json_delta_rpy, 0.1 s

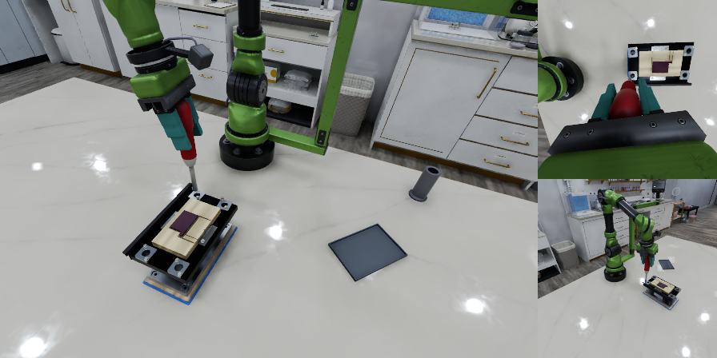R 280 16 230, -4 25 -97, 99 17 0, 38. Camera 607 294 500, -70 -25 -67, -38 92 6

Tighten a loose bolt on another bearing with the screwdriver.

{"arm": {"grip": 0.00}}
